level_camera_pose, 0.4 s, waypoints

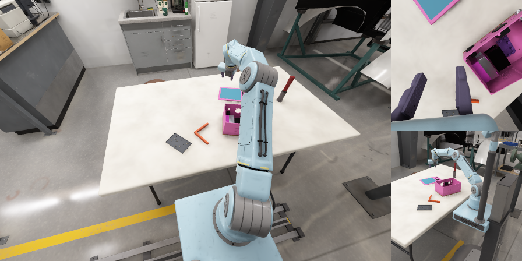R 217 494 815, 19 94 29, 84 0 -55, 48. Base. Camera 1563, 0 78 63, 100 0 0
R554624454519594529584500445048 B500500500

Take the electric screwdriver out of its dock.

B498386501
